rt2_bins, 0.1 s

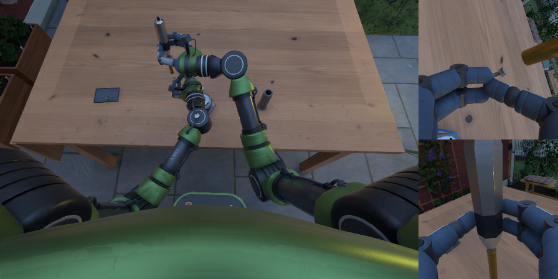R 586 154 349, 69 72 -12, 72 -69 2, 22, tips 0 -19 144, 12 20 146, -12 20 145. L 585 148 169, 68 57 -47, 70 -30 65, 0, tips 0 4 128, 12 -5 130, -12 -5 130. Base. Camera 89 2 825, 36 1 -93, 3 -100 0

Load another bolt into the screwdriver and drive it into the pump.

0 128 128 128 128 128 128 240 128 128 128 128 128 128 128 128 128 128 128 128 128 128 128 255 128 128 128 128 128 128 128 128 128 128 128 128
